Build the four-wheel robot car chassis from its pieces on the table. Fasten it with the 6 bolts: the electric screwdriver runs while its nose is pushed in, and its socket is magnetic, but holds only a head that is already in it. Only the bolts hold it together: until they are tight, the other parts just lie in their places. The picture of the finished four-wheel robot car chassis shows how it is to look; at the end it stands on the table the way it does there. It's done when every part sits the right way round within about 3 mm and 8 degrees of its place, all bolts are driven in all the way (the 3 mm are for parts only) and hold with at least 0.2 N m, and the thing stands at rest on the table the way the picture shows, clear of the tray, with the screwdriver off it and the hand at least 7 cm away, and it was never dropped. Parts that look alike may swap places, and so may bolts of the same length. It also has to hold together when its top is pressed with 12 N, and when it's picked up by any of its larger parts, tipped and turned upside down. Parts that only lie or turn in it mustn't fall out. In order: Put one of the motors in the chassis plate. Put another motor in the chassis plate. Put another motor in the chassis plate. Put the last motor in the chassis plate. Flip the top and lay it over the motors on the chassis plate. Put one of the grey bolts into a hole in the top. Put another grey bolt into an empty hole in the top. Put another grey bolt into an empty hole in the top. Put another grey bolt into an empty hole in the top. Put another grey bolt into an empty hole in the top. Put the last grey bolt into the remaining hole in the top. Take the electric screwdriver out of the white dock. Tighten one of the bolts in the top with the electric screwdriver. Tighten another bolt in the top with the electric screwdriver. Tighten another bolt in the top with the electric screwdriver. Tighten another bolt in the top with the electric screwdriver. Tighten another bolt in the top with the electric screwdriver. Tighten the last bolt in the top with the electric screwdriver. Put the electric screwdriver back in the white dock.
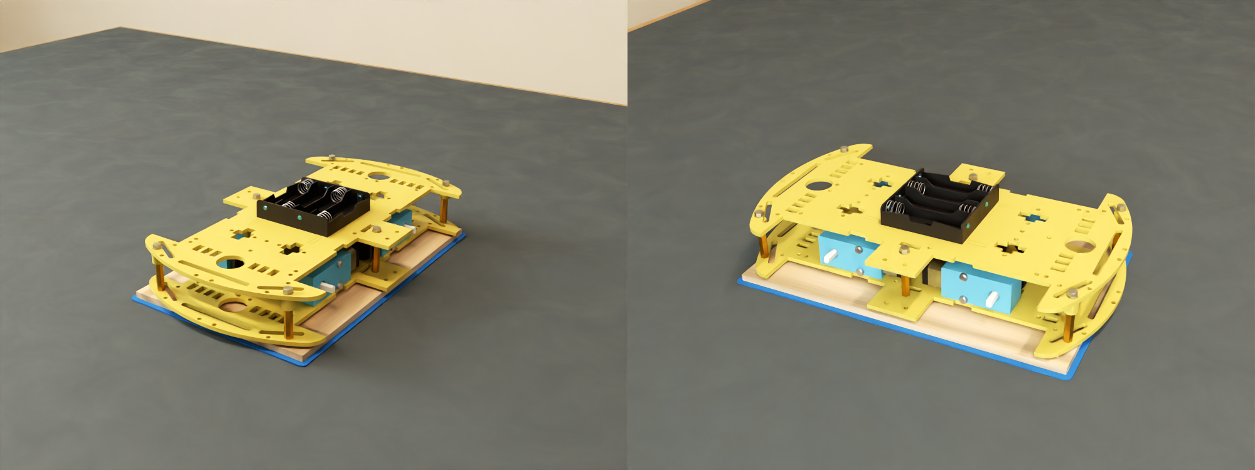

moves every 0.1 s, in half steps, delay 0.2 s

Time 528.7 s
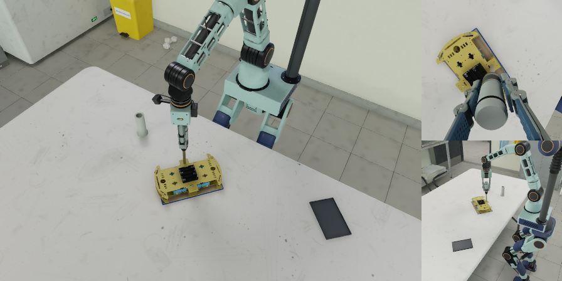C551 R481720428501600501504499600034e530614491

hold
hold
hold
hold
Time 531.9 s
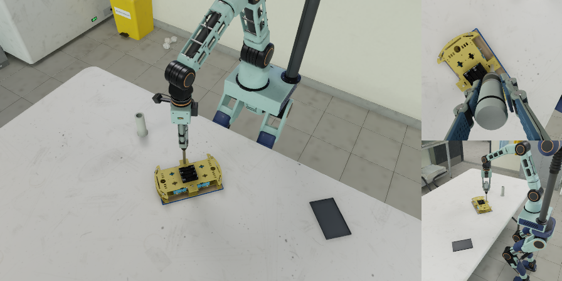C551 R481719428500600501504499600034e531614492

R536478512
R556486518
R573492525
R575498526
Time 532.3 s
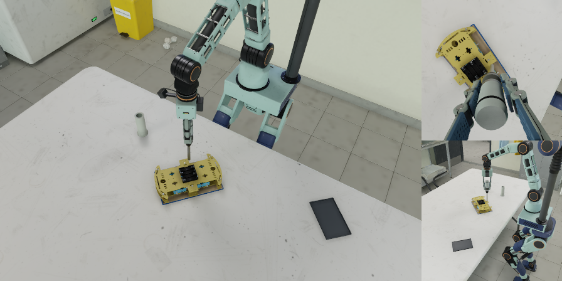C551 R489715431501600501504499600034e536611498

R563502522
R546504515
R528504508
R512502502
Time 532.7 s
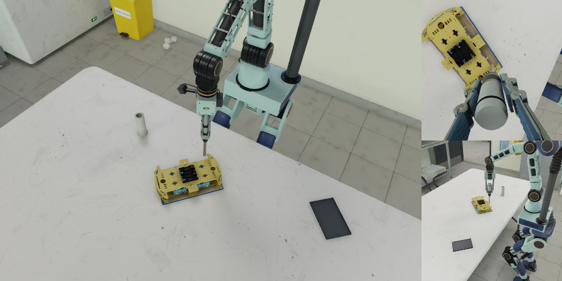C551 R503715436500600501504499600034e542608505

hold
hold
hold
hold
hold
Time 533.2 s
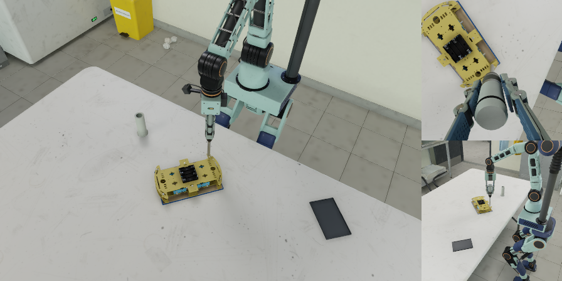C551 R504716436501600501504499600034e543608505

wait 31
R504500502
R509500505
R512502507
R512506507
R510508503
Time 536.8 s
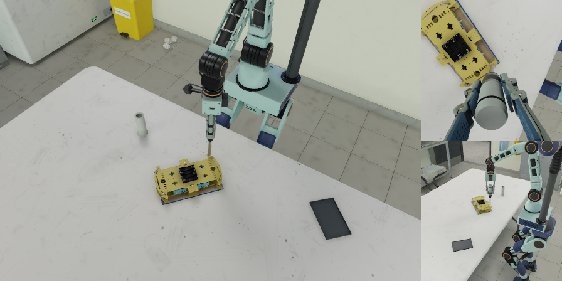C551 R505716436501600501504499600034e543608506

R504508500
R503508499
R502506496
R505510496
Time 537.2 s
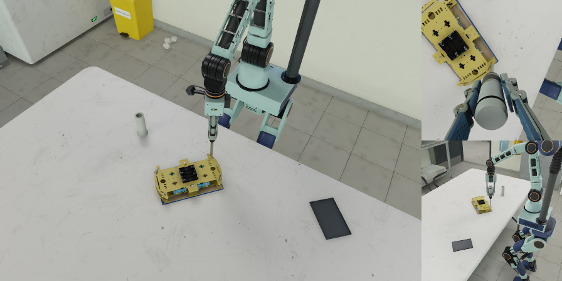C551 R507718437500600501504499600034e543607506

R505512496
R504510497
R502510496
hold
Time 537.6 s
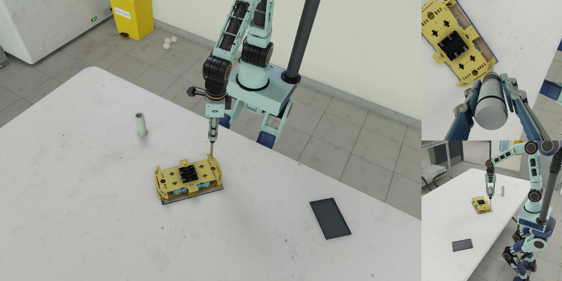C551 R508719437500600502504498600034e543608505

R502508496
hold
hold
hold
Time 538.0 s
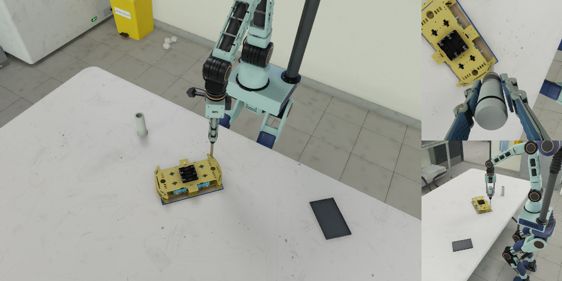C551 R508719436500600502504498600034e543608504

hold
R503508499
hold
R500508500
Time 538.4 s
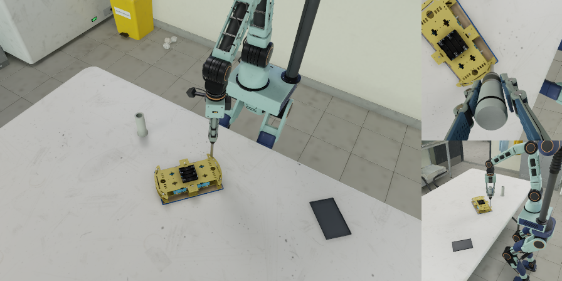C551 R508719436500600502504498600034e543608504

hold
R500508500
R499508502
hold
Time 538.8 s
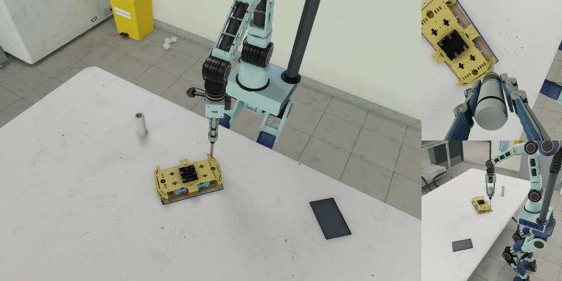C551 R508720437500600501504499600034e543608505

R499508502
hold
hold
R500508500
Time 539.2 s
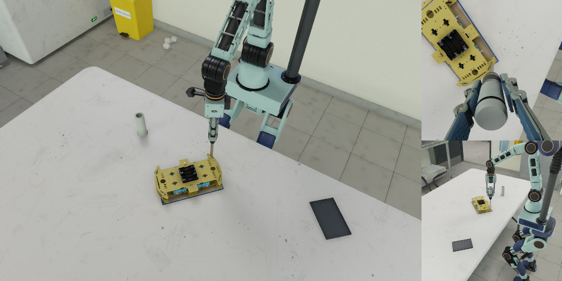C551 R507720437501600501504499600034e543608505

hold
R497508501
hold
hold
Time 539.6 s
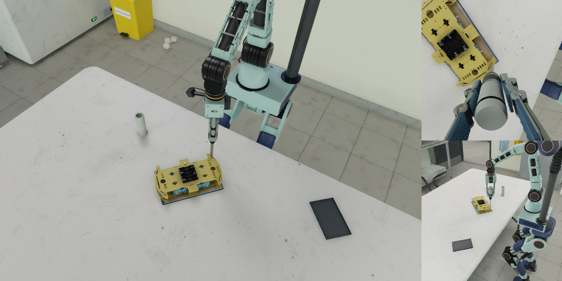C551 R507720437501600501503499600034e543608505

hold
hold
hold
R499508502
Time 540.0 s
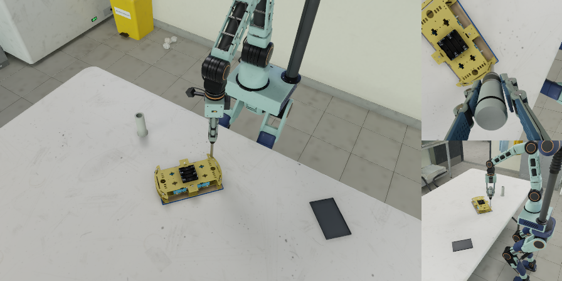C551 R507720437501600501503499600034e543608505

hold
R499508502
hold
hold
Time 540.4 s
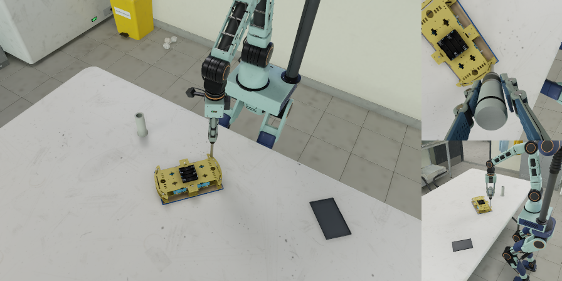C551 R507720437501600500504499600034e543608505

R500508500
hold
hold
R499508502
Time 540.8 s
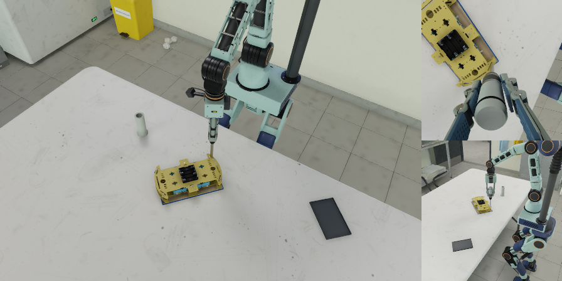C551 R507720437501600501504499600034e543608505

hold
hold
R500508500
hold
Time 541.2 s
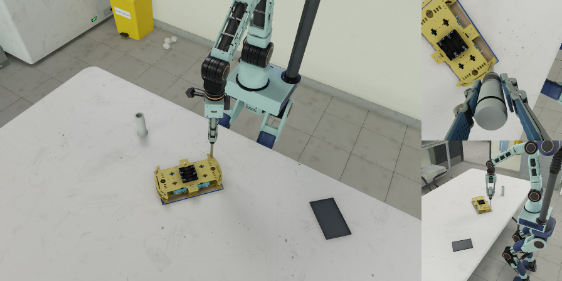C551 R507720437501600500504500600034e543608505

hold
hold
hold
hold
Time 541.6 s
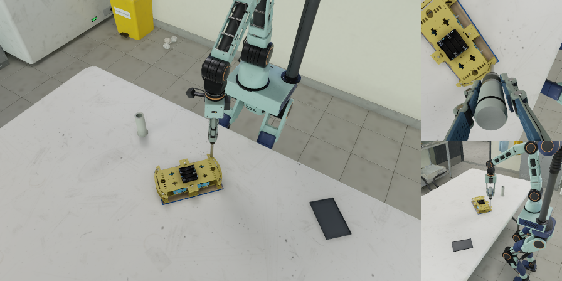C551 R507720437501600501504499600034e543608505

hold
hold
hold
hold
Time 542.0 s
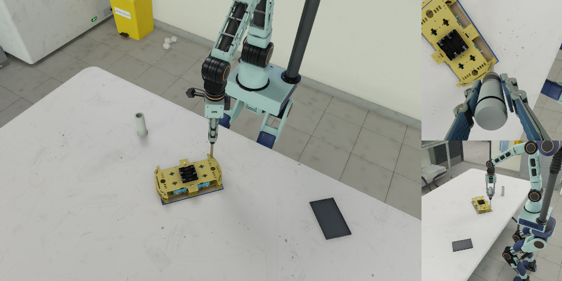C551 R507720437501600501504499600034e543608505

hold
hold
hold
hold
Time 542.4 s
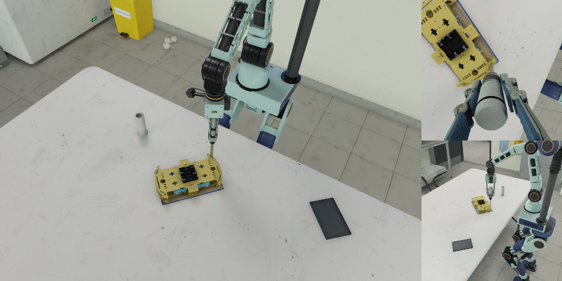C551 R507720437501600501504499600034e543608505

hold
hold
R497506501
R497502501
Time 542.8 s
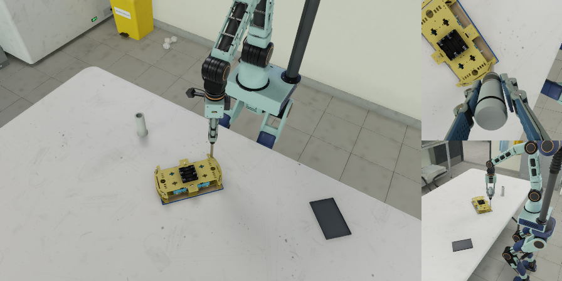C551 R507720437501600501504499600034e543608505

R499496502
R500490500
R502484496
R504472488
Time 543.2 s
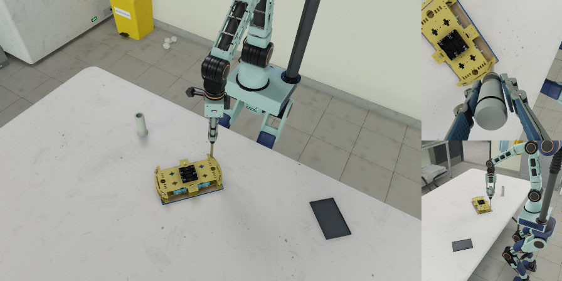C551 R507719437501600500504499600034e543608505

R510474472
R515482454
R521490434
R525496423
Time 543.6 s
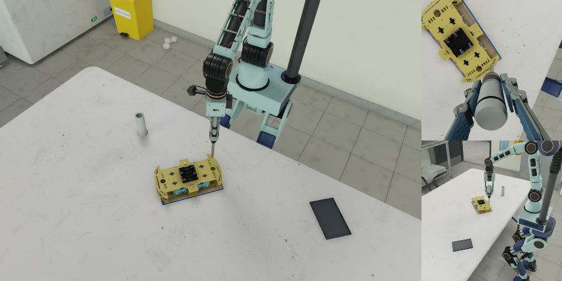C551 R509715431501600501504499600034e543608503

R524502429
R519504442
R512502464
R507502483
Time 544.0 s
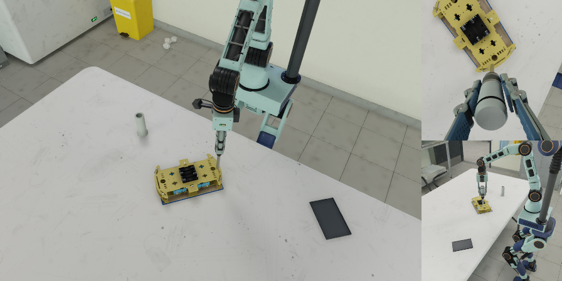C551 R514715416501600502504498600034e540612492

R503500495
R501498498
R500498500
hold
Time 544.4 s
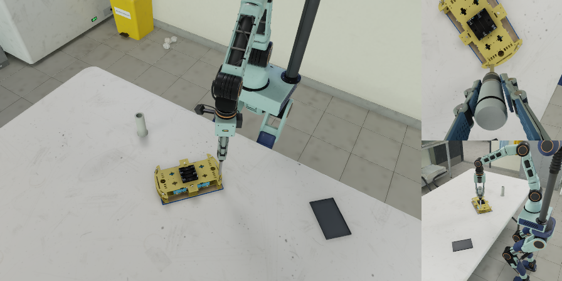C551 R515716413501600501504499600034e540612491

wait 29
R502498496
R502500492
R505502487
R506506485
R504508488
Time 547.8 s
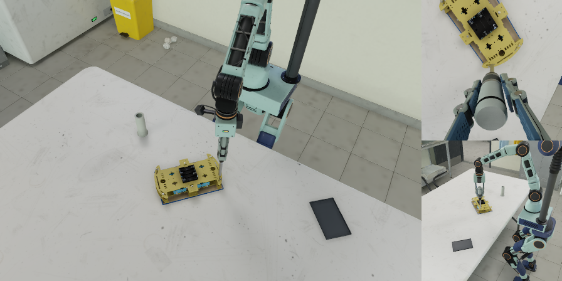C551 R515716412501600501504499600034e540613489

R501510494
R501508498
R502506501
R501508503
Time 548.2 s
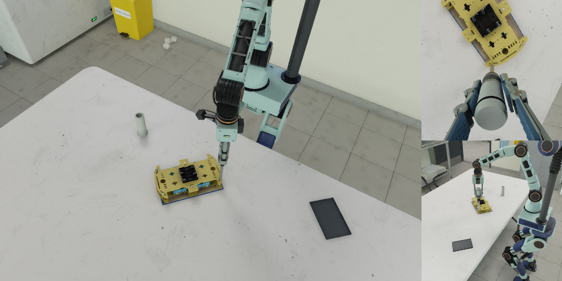C551 R516718410501600501504499600034e540614487

R501508503
R501510503
R501510503
R501508503
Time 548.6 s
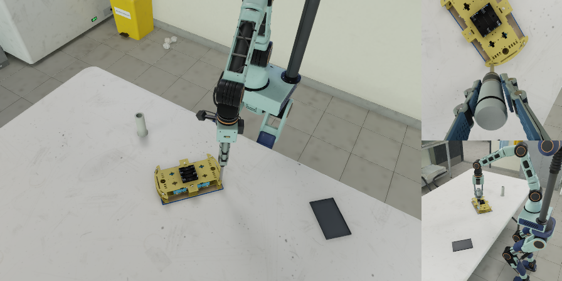C551 R516719410500600500504500600034e540614487

hold
hold
hold
hold
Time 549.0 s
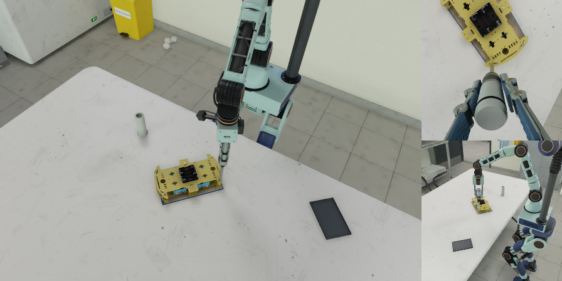C551 R516719410500600500504500600034e540614487

R499508502
hold
R500508500
hold
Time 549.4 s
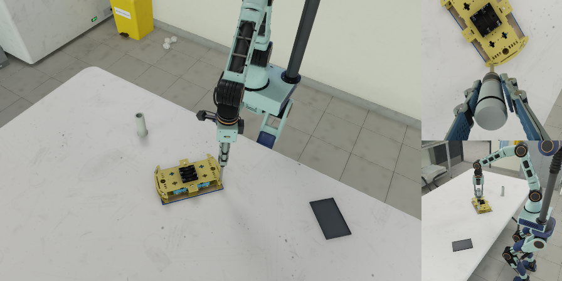C551 R516719410500600500504500600034e540614488

hold
R500508500
hold
hold
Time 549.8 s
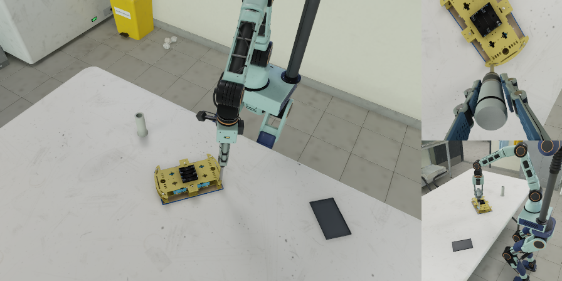C551 R516719410500600500504500600034e540614487

R500508500
R500508500
hold
R500508500
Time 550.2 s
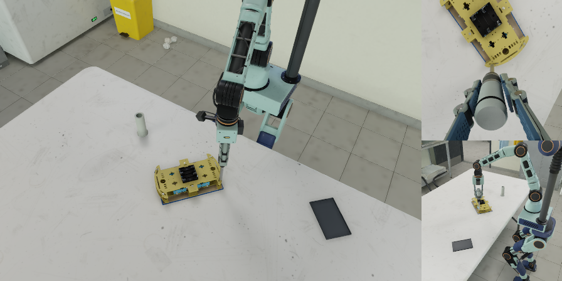C551 R516719410500600501504499600034e540614487

hold
hold
R500510500
hold
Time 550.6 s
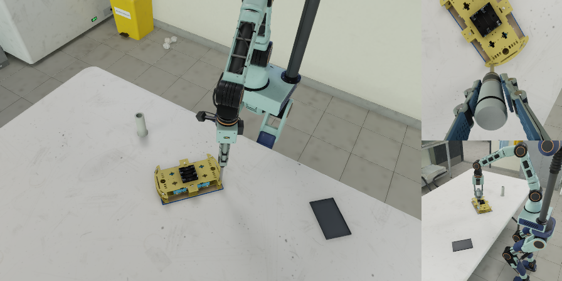C551 R516720410501600501504499600034e540614486

hold
hold
hold
hold
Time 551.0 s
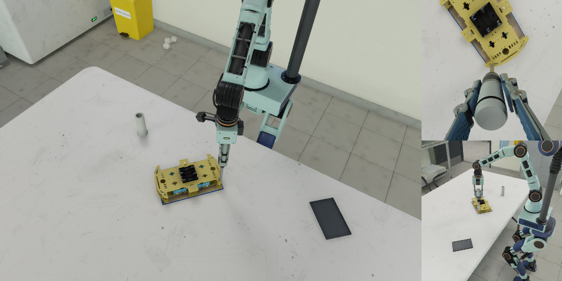C551 R516720410501600501504499600034e539614486

hold
R500508500
hold
hold
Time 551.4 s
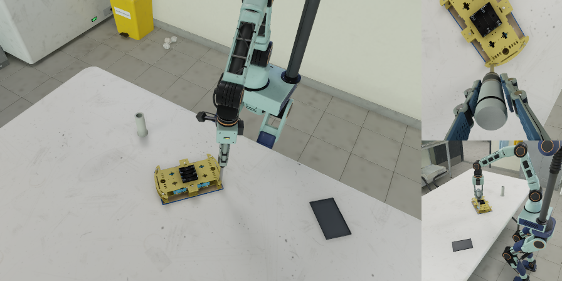C551 R516720410501600501504499600034e539614486

hold
R500510500
hold
hold
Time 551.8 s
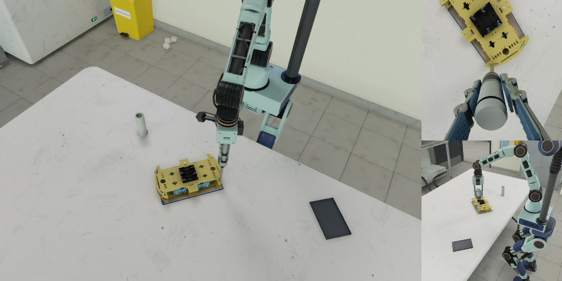C551 R516720410501600501504499600034e539614486

hold
hold
hold
hold
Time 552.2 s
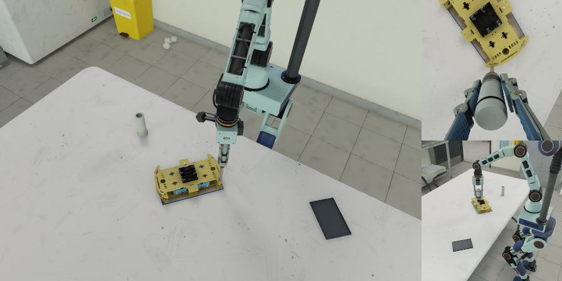C551 R516720410501600501504499600034e539614486

hold
hold
R500508500
R500510500
